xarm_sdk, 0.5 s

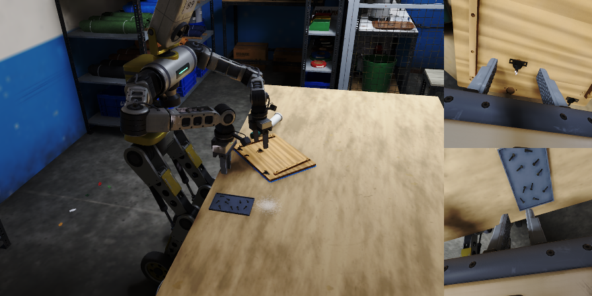R 399 -288 131, 0 0 -100, -1 -100 0, 26. L 432 44 59, 5 4 -100, 75 -66 1, 64. Base. Camera 822 -1346 888, -33 80 -51, 93 36 -4
right.set_servo_cartesian([398.9, -288.3, 130.8, -179.9, 0.1, -0.3])
right.set_gripper_position(202)
left.set_servo_cartesian([432.1, 44.0, 59.5, 179.2, -3.8, 48.7])
left.set_gripper_position(497)
base.move(0.0, 0.0, 0.0)

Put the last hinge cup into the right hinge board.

right.set_servo_cartesian([398.9, -288.3, 130.9, -179.9, 0.1, -0.3])
left.set_servo_cartesian([432.7, 44.5, 69.9, 180.2, -0.5, 48.9])
base.move(0.0, 0.1, 0.0)
